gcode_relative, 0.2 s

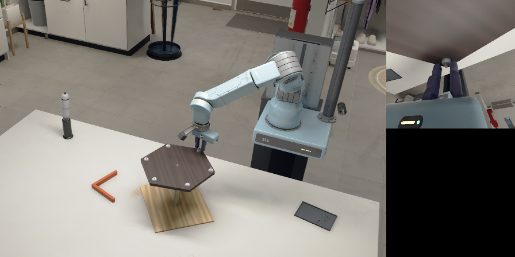R 477 -265 220, -1 -3 -100, -26 -96 3, 18. Base. Camera 1855 178 1266, -79 -27 -56, -36 93 6

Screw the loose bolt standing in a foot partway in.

G91 G1 X3.1 Y-0.4 Z0.2 A-0.1 B0.0 C22.6 S18.0
